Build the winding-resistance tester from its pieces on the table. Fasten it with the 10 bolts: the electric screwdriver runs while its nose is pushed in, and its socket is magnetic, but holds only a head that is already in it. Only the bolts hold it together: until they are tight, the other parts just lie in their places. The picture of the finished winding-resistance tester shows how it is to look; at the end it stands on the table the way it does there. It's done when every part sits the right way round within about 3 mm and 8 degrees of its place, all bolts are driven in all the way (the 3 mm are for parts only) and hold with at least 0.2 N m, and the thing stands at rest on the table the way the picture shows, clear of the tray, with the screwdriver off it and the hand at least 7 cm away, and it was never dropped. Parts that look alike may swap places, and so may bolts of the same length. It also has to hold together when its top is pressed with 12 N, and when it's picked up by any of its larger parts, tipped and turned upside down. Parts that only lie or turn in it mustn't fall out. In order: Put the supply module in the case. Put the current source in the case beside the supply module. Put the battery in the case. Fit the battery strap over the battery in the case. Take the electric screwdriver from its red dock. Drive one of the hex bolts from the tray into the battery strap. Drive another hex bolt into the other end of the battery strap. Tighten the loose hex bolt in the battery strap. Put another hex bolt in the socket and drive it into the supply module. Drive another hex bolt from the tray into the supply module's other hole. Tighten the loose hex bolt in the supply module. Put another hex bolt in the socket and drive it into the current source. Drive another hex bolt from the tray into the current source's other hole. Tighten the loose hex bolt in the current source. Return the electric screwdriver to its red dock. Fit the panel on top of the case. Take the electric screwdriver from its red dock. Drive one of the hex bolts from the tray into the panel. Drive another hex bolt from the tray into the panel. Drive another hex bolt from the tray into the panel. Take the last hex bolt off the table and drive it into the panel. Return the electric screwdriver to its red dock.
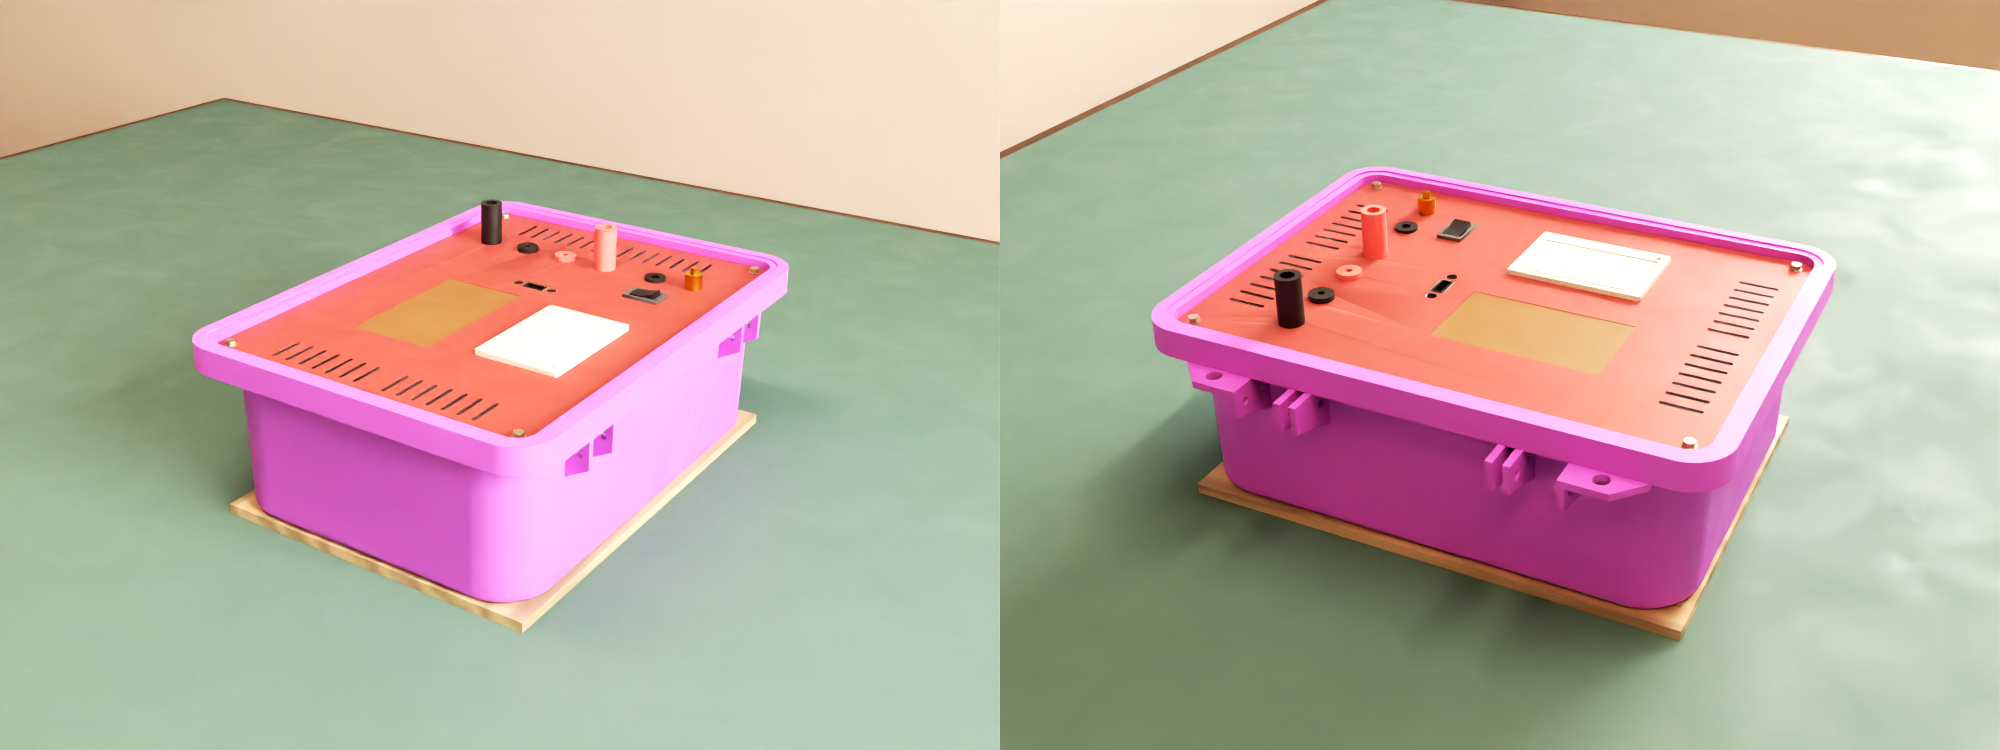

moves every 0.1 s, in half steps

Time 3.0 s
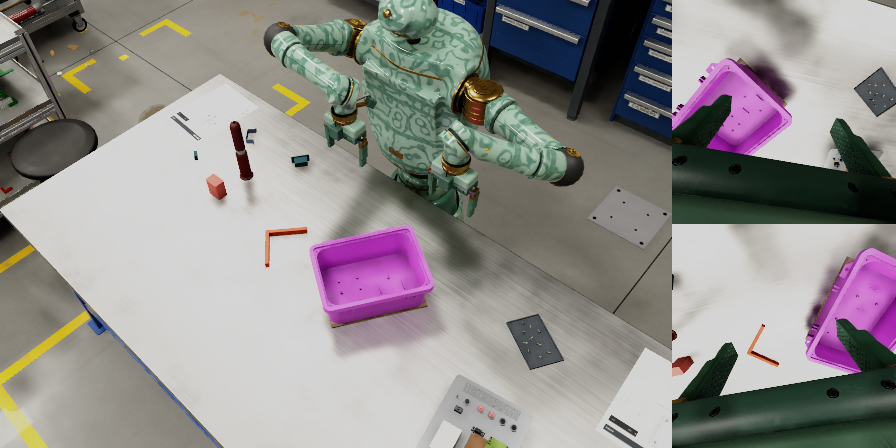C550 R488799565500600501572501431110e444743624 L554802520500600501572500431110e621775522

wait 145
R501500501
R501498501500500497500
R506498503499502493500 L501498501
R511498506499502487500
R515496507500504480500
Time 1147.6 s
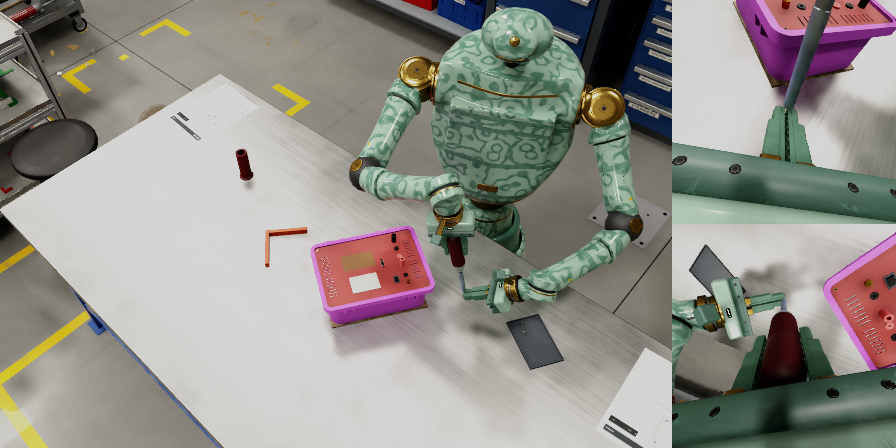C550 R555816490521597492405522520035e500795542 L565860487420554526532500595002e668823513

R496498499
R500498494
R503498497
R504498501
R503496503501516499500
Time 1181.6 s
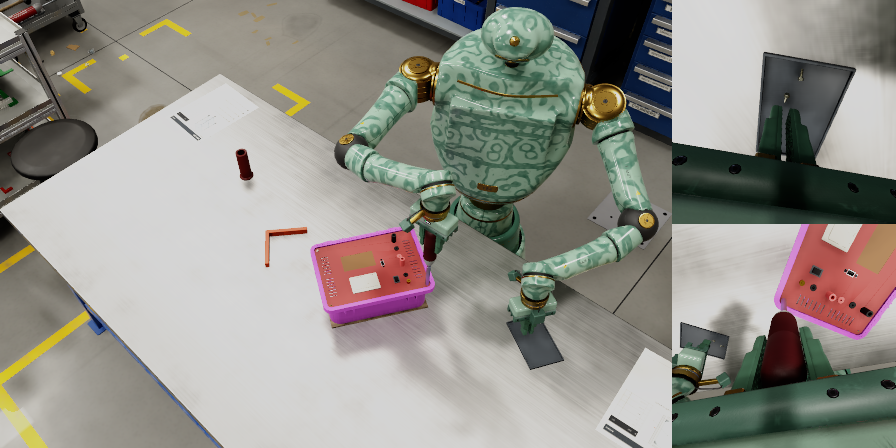C550 R539811491500600499426500567035e492775542 L604872464502599489598500519007e668806500

R501498499 L500514503
R504498499 L500516503
R504500501 L500520500
R503500506 L500520500
R500500506 L499516501
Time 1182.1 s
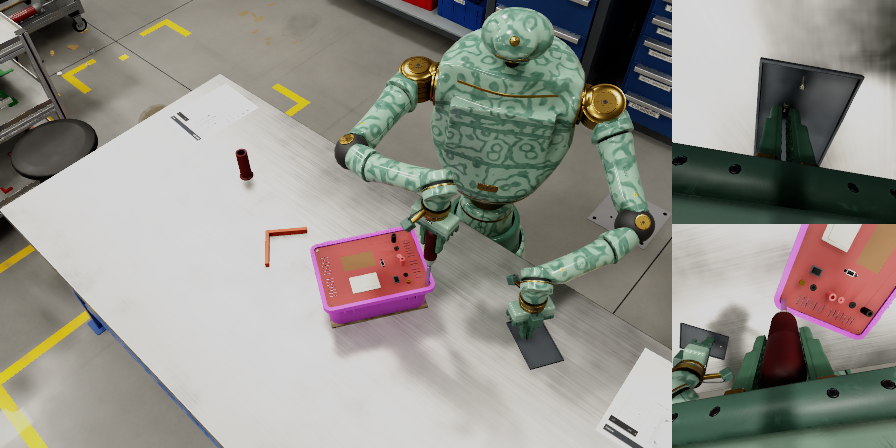C550 R539811492499600498426500567035e492775542 L604877464502599489598500519007e667808501

R499498504 L500510500
R496498501 L503506500
R496498499 L503506500
R499498496
R503498494 L503506500500500500493
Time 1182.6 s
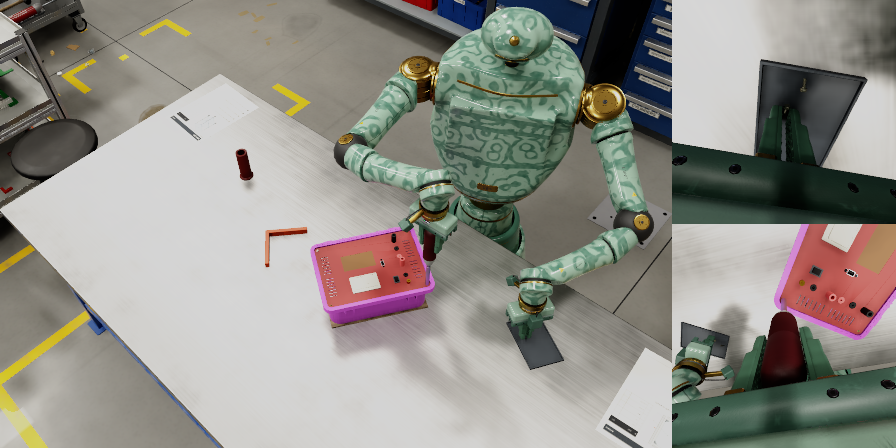C550 R539811491500600499426501567035e491775543 L604878464502599489598500519007e666808501

R504498496
R506498500 L503504500
R503498503 L501494501
R501498504 L497482500501498501500
R500498503 L489460497503492509500
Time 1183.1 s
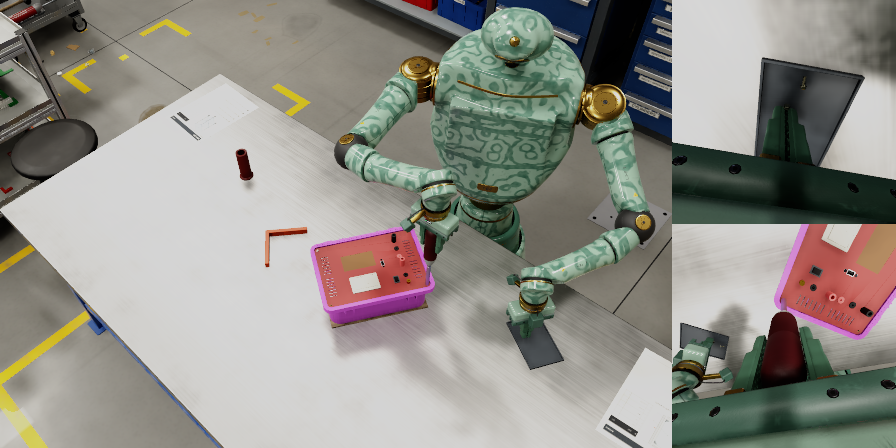C550 R539811492499600499426500567035e492774542 L604875464501599490598501520002e667808501

R500500500 L477446494507484516500
R500502500 L460444497514472529500
R500504500 L445448501521462539500
R500506500 L429456510529456544500
R501506501 L420466521536454549500
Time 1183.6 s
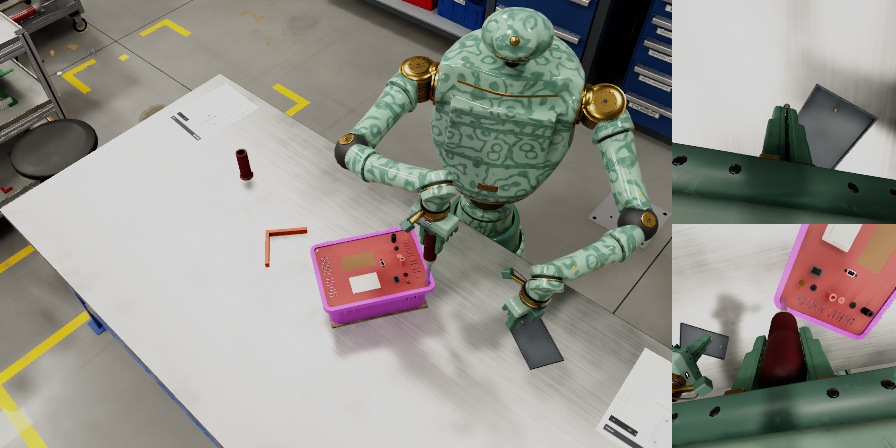C550 R539811491499600499426500567035e492775542 L589862465471596504582523552002e668805500

L417478535542452549500
L420488550546454547500
R500504500 L425494561550456543500
L434498564553460540500
L447500563552468536500
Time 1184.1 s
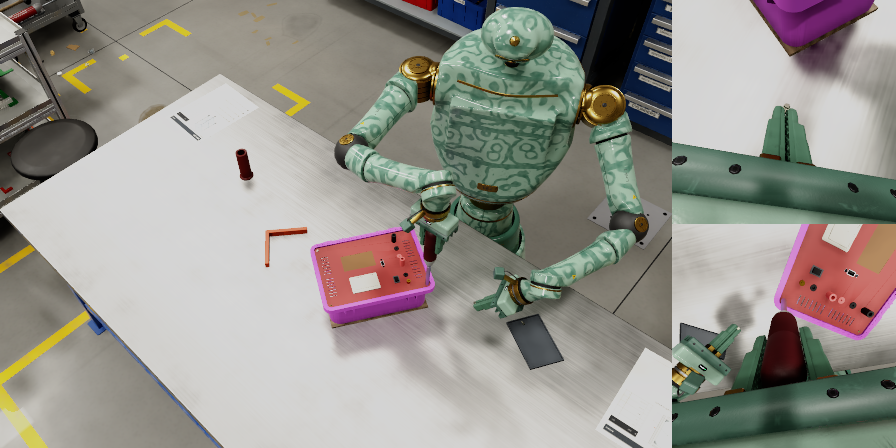C550 R539811491499600499426500567035e492775542 L570859479431569522544516589002e667815506

R499506501 L461500557545474529500
L477500542532482522500
L485502528520490514500
L494502514510496507500
L499500504
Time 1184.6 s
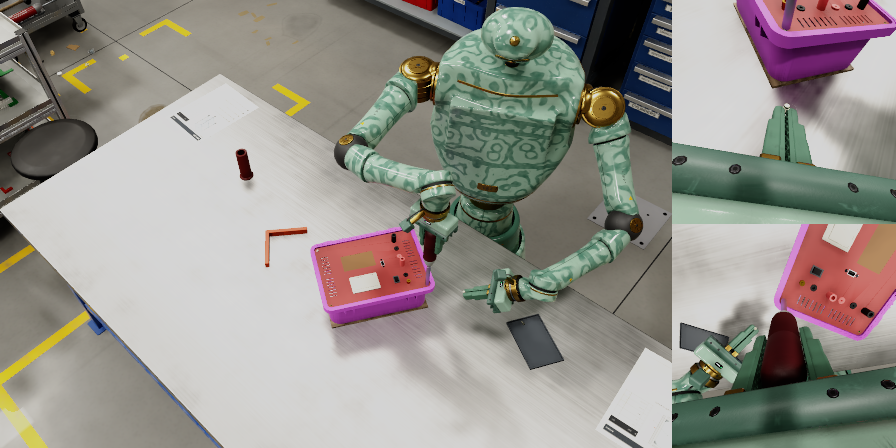C550 R539811492500600499426501567035e491775543 L565859487419553526531501595002e668823513

hold
R501506501
hold
hold
hold
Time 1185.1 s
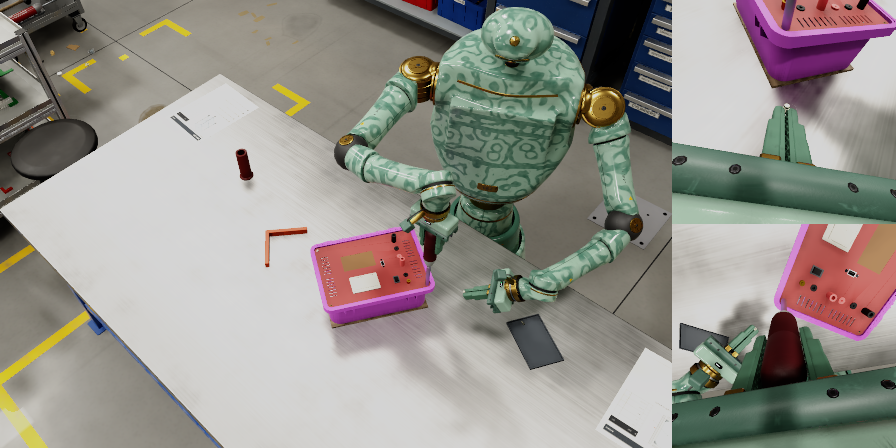C550 R539812492499600499426501567035e491775543 L565859487420553526532501595002e668823513

hold
hold
hold
R500506500
hold
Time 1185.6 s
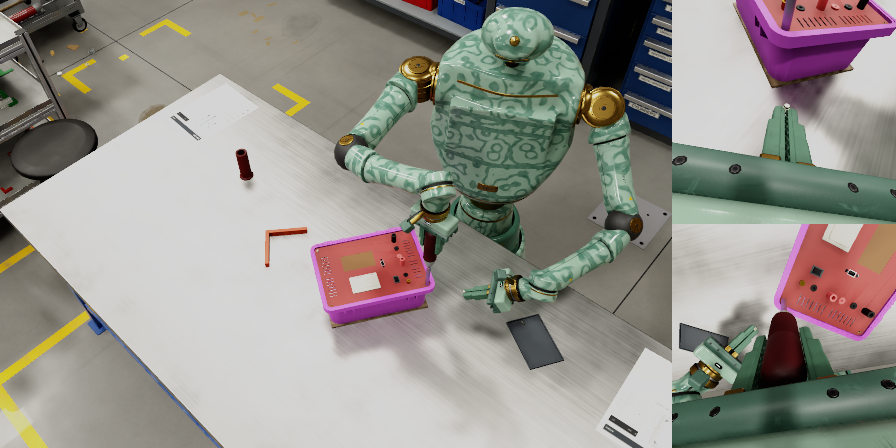C550 R539812492500600499426501567035e491776543 L565859487420553526532501595002e668823513

hold
hold
hold
R500506500
hold
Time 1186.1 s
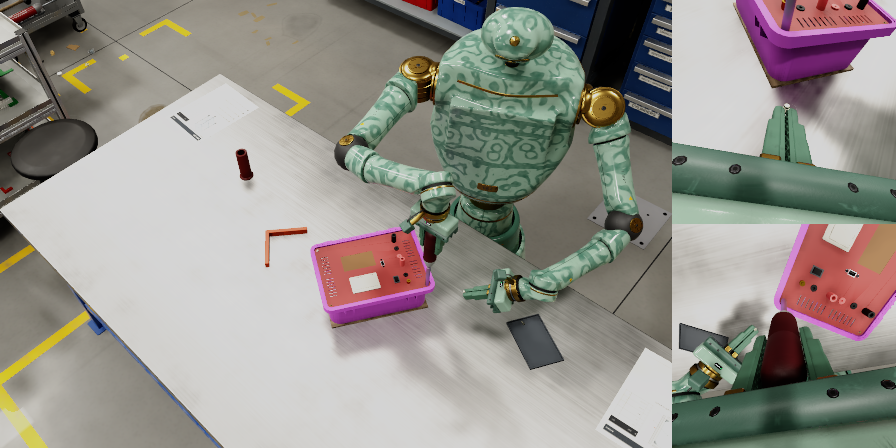C550 R539812491500600499426501567035e492776543 L565859487420553526532501595002e668823513

hold
hold
hold
hold
hold
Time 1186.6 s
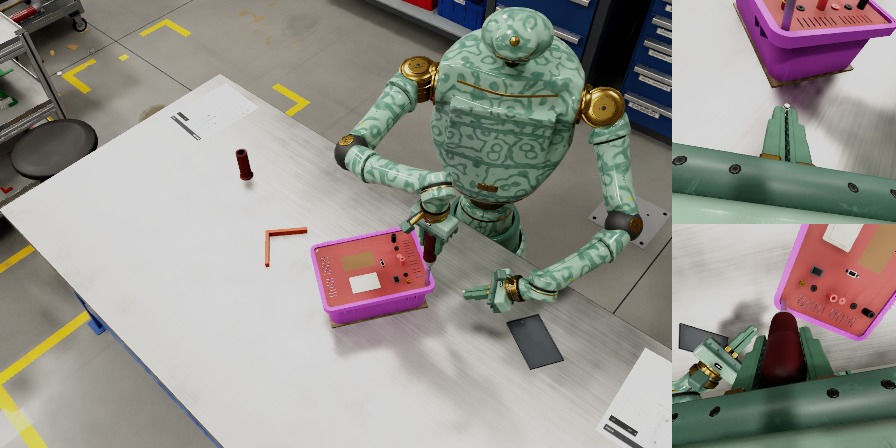C550 R539812491500600499426500567035e492776543 L565859487420553526532501595002e668823513

hold
hold
hold
hold
hold
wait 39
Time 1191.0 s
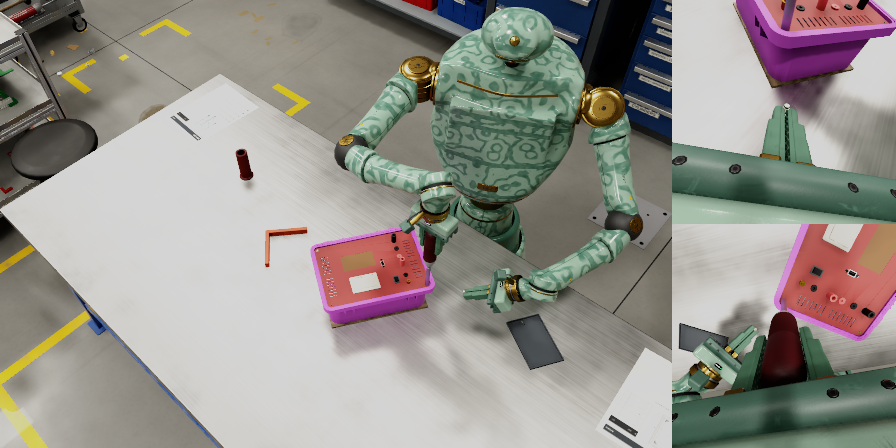C550 R539812491500600499426500567035e492776543 L565859487420553526532501595002e668823513

hold
hold
hold
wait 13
R499502501
R499500501
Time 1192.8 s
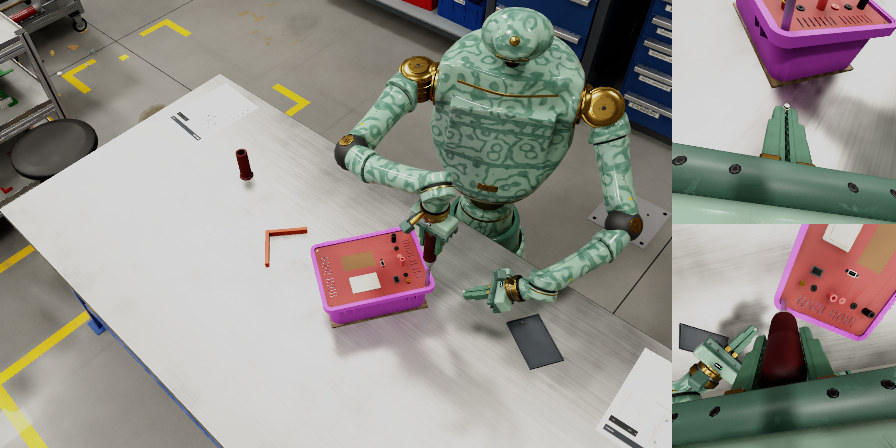C550 R539812491500600499426501567035e491776543 L565859487420553526532501595002e668823513

R501494501
R501488501
R504474501499498496500
R511456500496498493500
R527454502495496489500
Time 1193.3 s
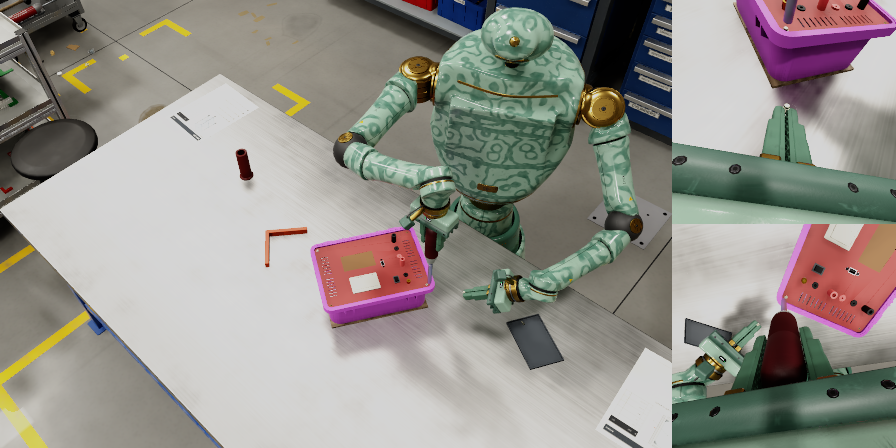C550 R540807491502600497425503567035e491773543 L565859487420553526532501595002e668823513

R542462501493494482500
R552484499492492480500
R557508501493492482500e517546492
R548528501495496486500
R531538498
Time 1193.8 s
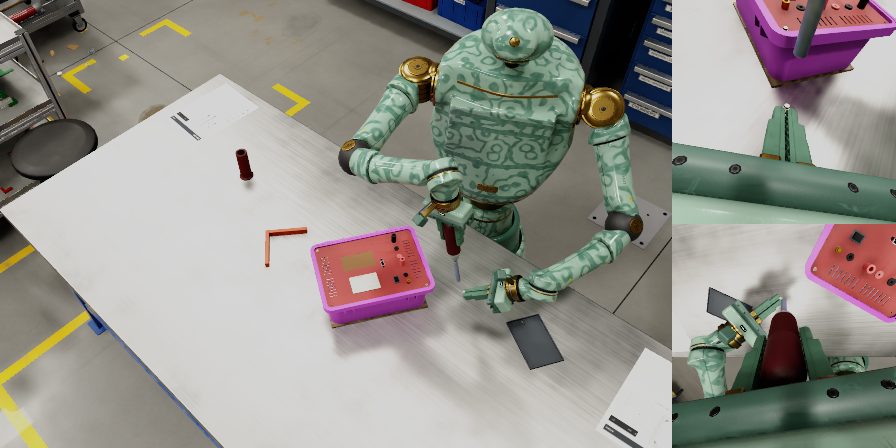C550 R553806491518598492424519562035e494780541 L565860487420553526532501595002e668823513

R516534499
R506524500
R503512503
hold
R499496501500498500500
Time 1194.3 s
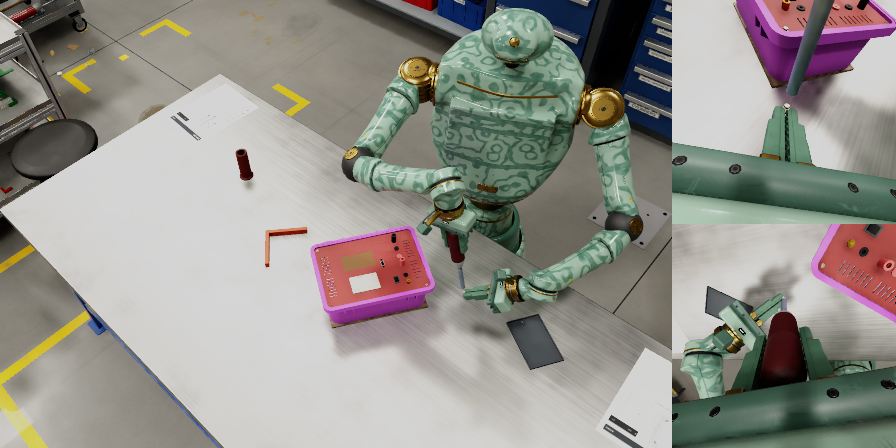C550 R555812491519598492424520562035e496785541 L565860487420553526532501595002e668823513

R500496500
hold
hold
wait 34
R501498501
R504502501
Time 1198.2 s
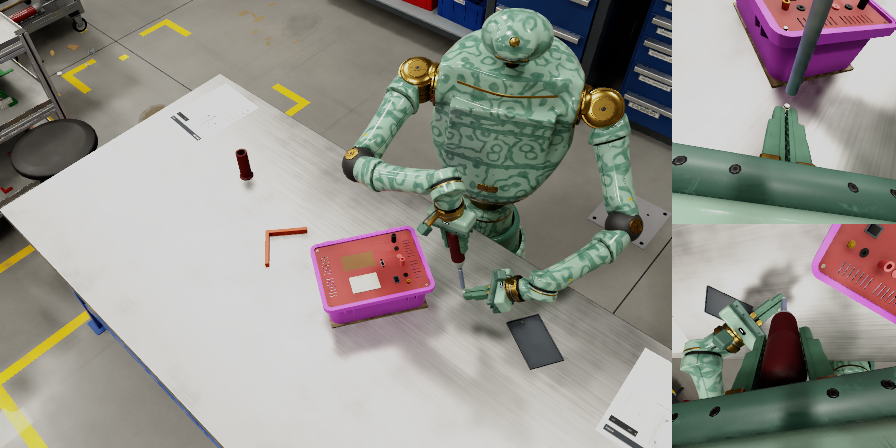C550 R555812491519598492423520561035e496785541 L565860487420553526532501595002e668823513

R507504499500500497500
R509504497
R507506499
R506506500
R501504501
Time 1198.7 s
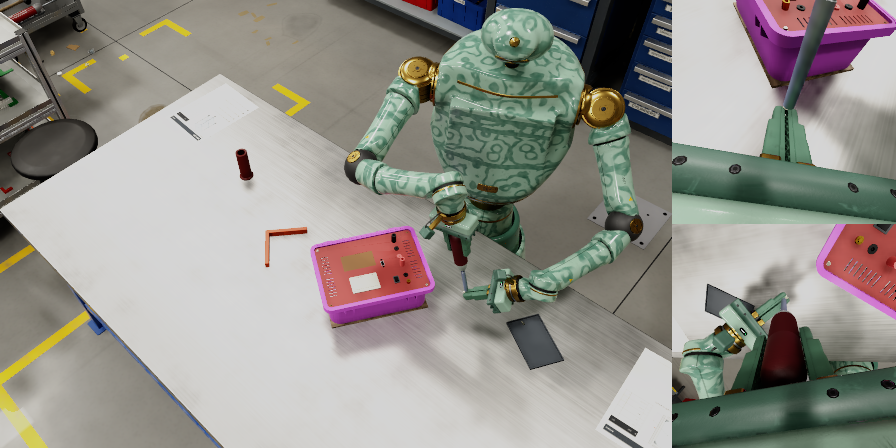C550 R557814490520598492423521561035e497787541 L565860487420553526532501595002e668823513

R497504503
R496504504
R496502504
R496500504
R499500504
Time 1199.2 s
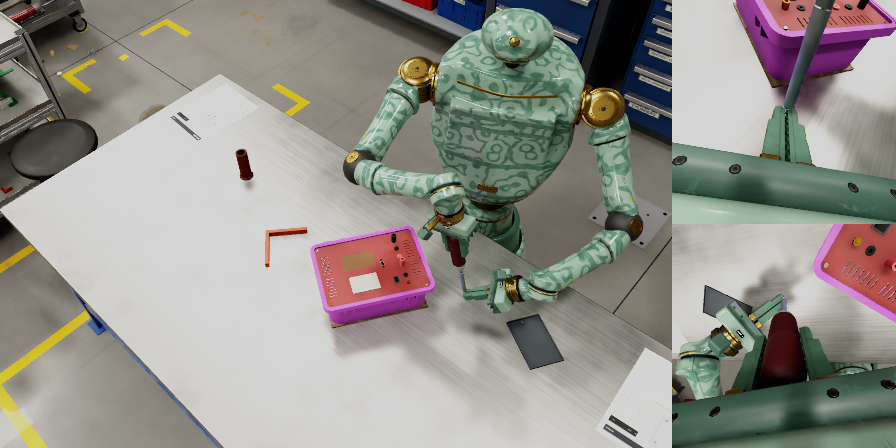C550 R556816491520598492424521561035e497788542 L565860487420553526532501595002e668823513

R500500503
R499502501
hold
R497500503
R497502503
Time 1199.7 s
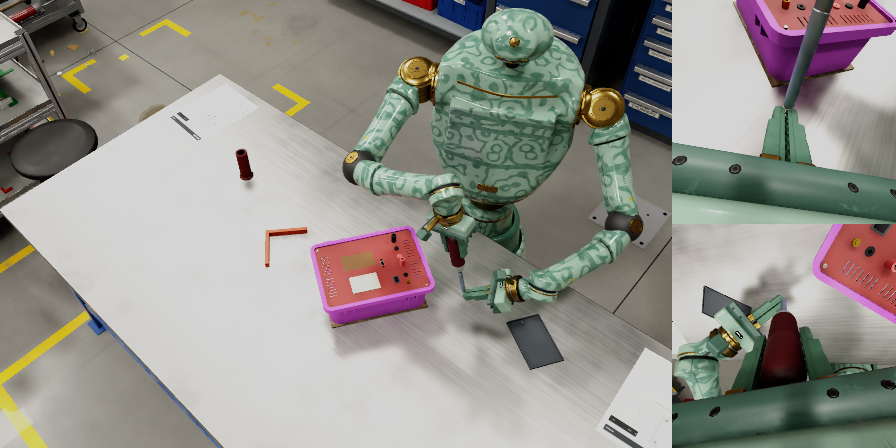C550 R555817491520598492424521561035e496789542 L565860487420554526532501595002e668823513

R501496501
hold
R501496501
hold
hold
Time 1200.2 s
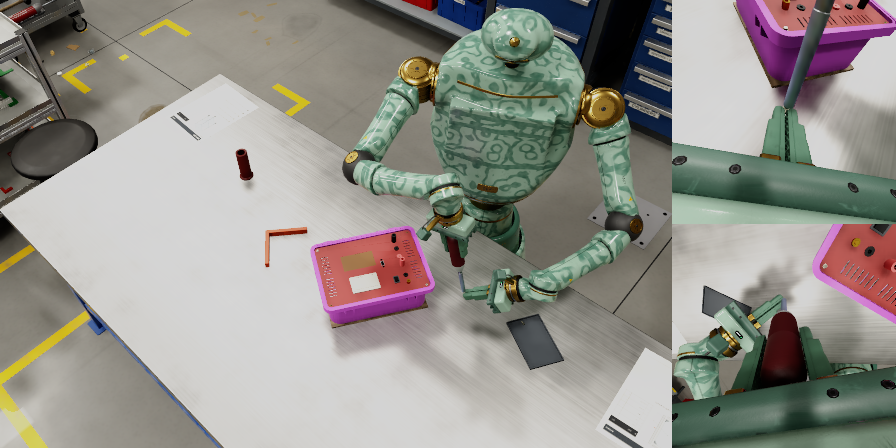C550 R555817491520598492424521561035e496788542 L565860487420553526532501595002e668823513

hold
hold
L501498501
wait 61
R501498499
R501498496
R503498497
R506498500
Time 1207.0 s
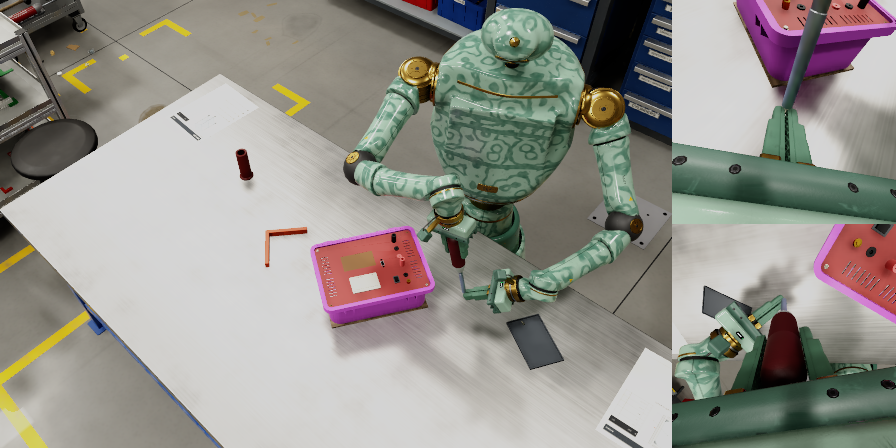C550 R556817490520598493423520561035e497788542 L565860487420553526531501595002e668823513

R504498504
hold
R499500504500500497500
R496500501
R497498500
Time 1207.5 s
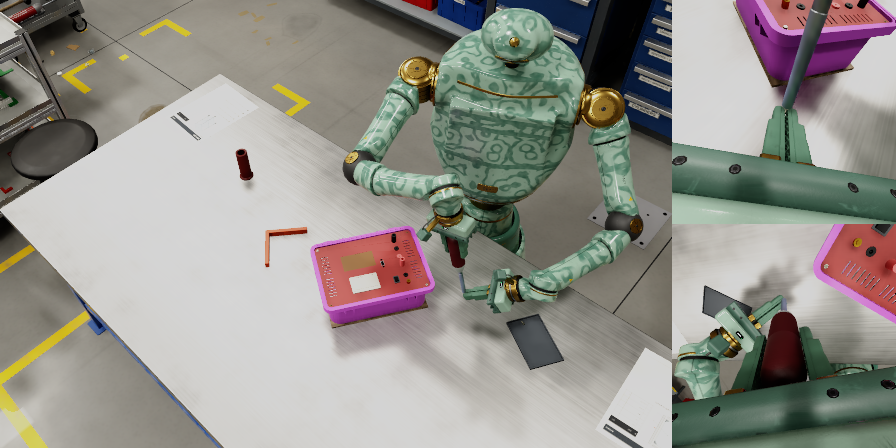C550 R555817490521598492424521561035e496789542 L565860487420554526532501595002e668823513

R500498497
R504496499
R504496501499496501500
R503498503493472501500
R500498503487444501500
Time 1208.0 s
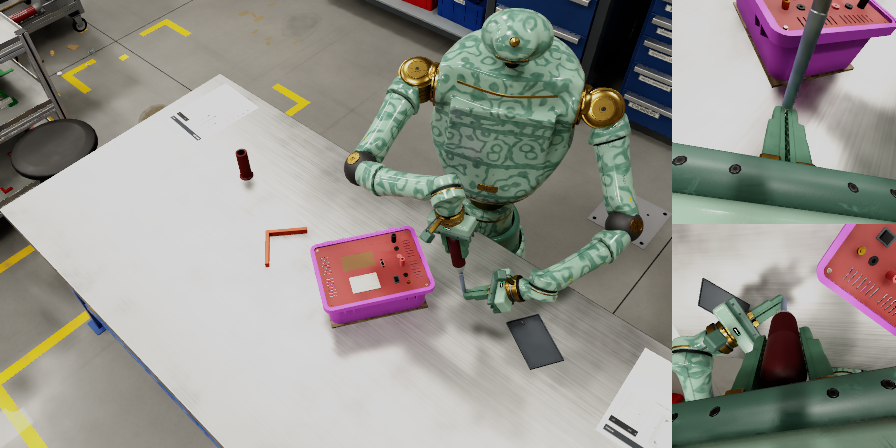C550 R556817490520598493415521548035e497789541 L565860487420554526532501595002e668823513

R499498501486430503500
R499500501484426504500
R500500503483424503500e516532502
R500498503483424505500
R501498501484426504500
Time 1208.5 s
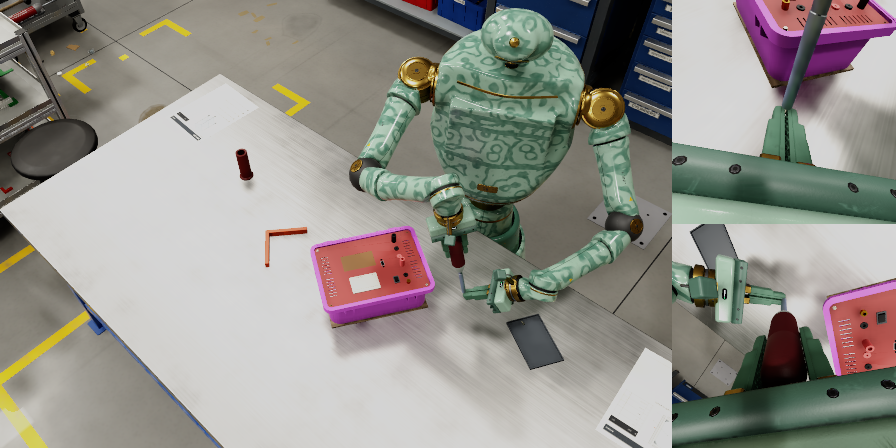C550 R555817490521598493404519479035e500795542 L565859487420553526532501595002e668823513

R501498501486430503500
R501498501490454501500
hold
hold
hold
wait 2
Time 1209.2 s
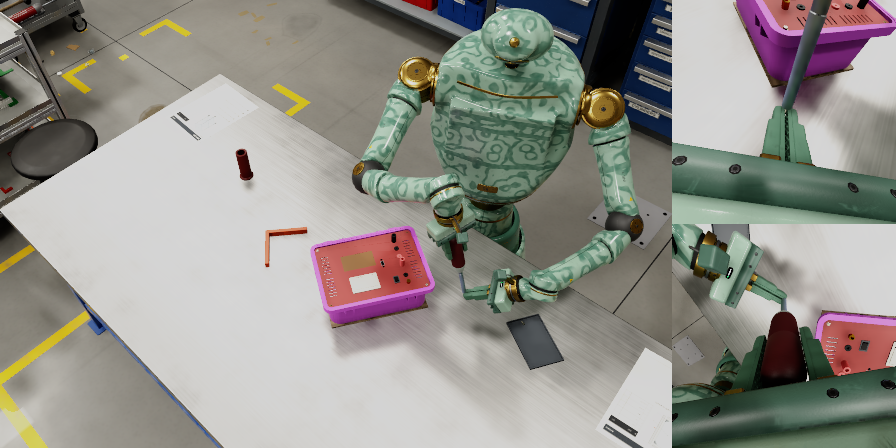C550 R555817490521597493413515453035e502797542 L565860487420553526532501595002e668823513

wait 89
R500492503
hold
hold
hold
hold
hold
hold
hold
hold
hold
hold
hold
hold
hold
hold
hold
hold
hold
hold
hold
hold
hold
hold
hold
hold
hold
hold
hold
hold
hold
hold
hold
hold
hold
hold
hold
hold
hold
hold
hold
hold
hold
hold
hold
hold
hold
L501502501499500499514
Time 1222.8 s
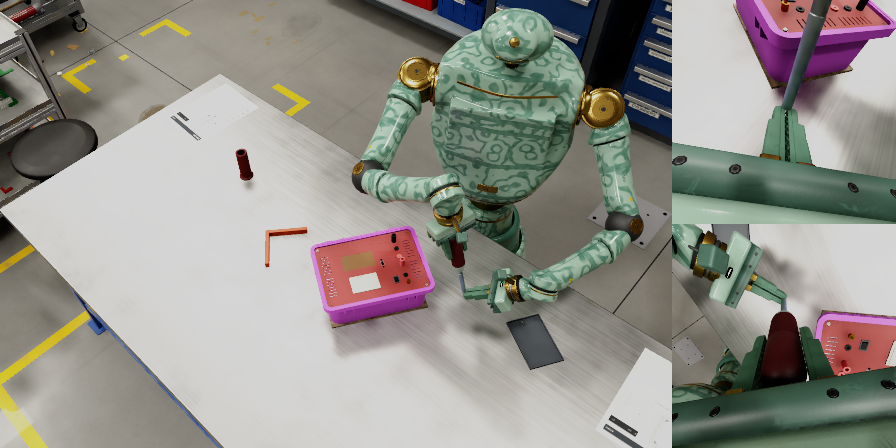C550 R555817490521597493413515453035e502797542 L565859487419553526532501595002e668823513

L500504500499500499508
hold
hold
R499496501
L504502504499500499500
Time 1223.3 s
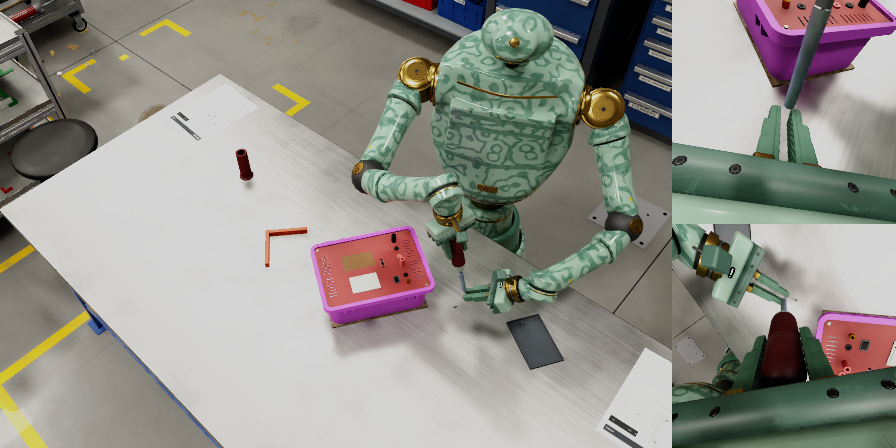C550 R555816490522597493413516453035e502797542 L565860487420554526532501595009e668823513

L510508507497502497500
R500488503 L522514512487508493500
R496478504500502500500 L539514518478514485500
R491468508503512500500 L556506524469520480500
R490458515506524500500 L572496522461528474500
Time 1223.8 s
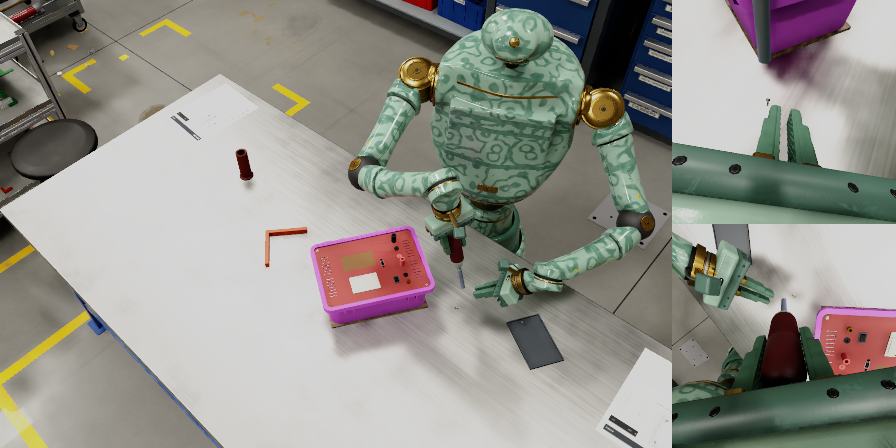C550 R554812491521597493410517459035e500793541 L575863491430568524544514589009e675821513

R487456524508538500500 L580482520458534468500
R483462531510552502500 L582468515458538465500
R477470536513562502500 L579454507460542464500
R475474541516566502500 L579444498462544461500
R475476543516568502500 L579442490467546460500
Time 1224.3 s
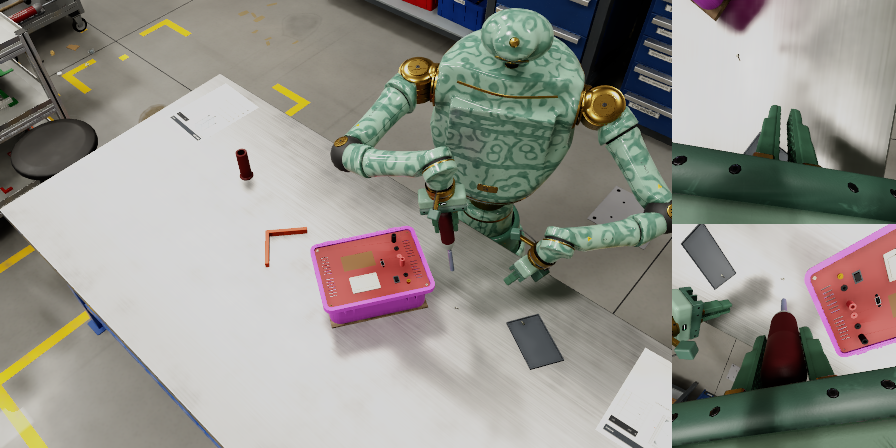C550 R549804499517598494402517505035e489778545 L595853494460591514575524562009e686806506

R477478545513570502500 L577442481471548459500
R477480545511572503500 L568446476478546460500
R477482545511570503500e470456529 L556452471482540464500
R477484545511570503500 L541464471486532471500
R475486546511570503500 L527476476492522480500
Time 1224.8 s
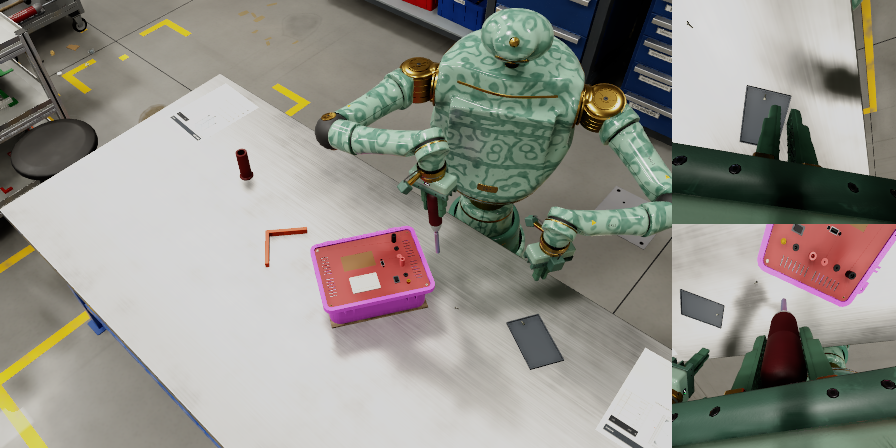C550 R542799513510599495431511571035e480766553 L612840486496600501597504523009e685791499

R475486549510570504500 L513486485496512487500
R478488549508570503500
R478490549508572503500
R479492548507572504500 L501498501
R478494546507570504500
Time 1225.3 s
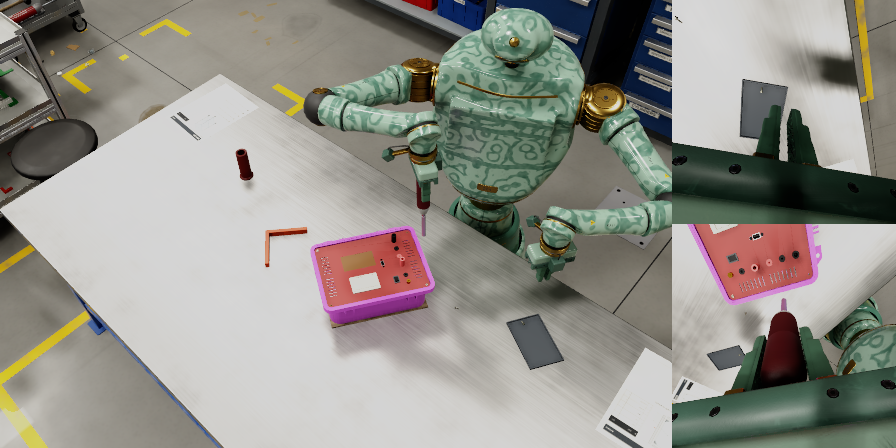C550 R536798526505600497489503599035e473754564 L613839485500600501598500520009e684789498

R477496548506570506500
R477502545506568506500
R481510541504566504500
R485518534503554503500
R490524524503540503500
